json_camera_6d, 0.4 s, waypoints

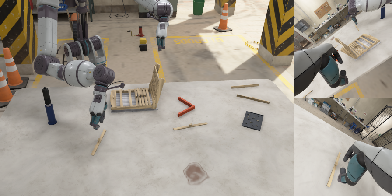R -240 135 1419, -9 85 52, -25 49 -84, 14, tips 25 34 134, 26 83 135, 8 54 93. L 84 -311 1827, 0 84 54, 0 -54 84, 15, tips 24 -33 133, 26 -82 135, 9 -55 93. Base. Camera 966, 0 -84 -54
{"right": {"position": [-0.240, 0.135, 1.419], "rotation": [0.964, 0.204, -0.168, -0.249, 0.485, -0.838], "gripper": 0.014, "thumb": [0.025, 0.034, 0.134], "index": [0.026, 0.083, 0.135], "middle": [0.008, 0.054, 0.093]}, "left": {"position": [0.084, -0.311, 1.827], "rotation": [-1.000, -0.001, 0.001, 0.002, -0.543, 0.839], "gripper": 0.015, "thumb": [0.024, -0.033, 0.133], "index": [0.026, -0.082, 0.135], "middle": [0.009, -0.055, 0.093]}, "base": [0.000, 0.000, 0.000]}

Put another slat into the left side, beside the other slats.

{"right": {"position": [-0.243, 0.196, 1.419], "rotation": [0.953, 0.238, -0.185, -0.280, 0.471, -0.837], "gripper": 0.014, "thumb": [0.024, 0.034, 0.134], "index": [0.026, 0.083, 0.135], "middle": [0.008, 0.054, 0.093]}, "left": {"position": [0.084, -0.311, 1.827], "rotation": [-1.000, -0.002, 0.001, 0.002, -0.543, 0.840], "gripper": 0.015, "thumb": [0.024, -0.033, 0.133], "index": [0.026, -0.082, 0.135], "middle": [0.009, -0.055, 0.093]}, "base": [0.000, 0.000, 0.000]}
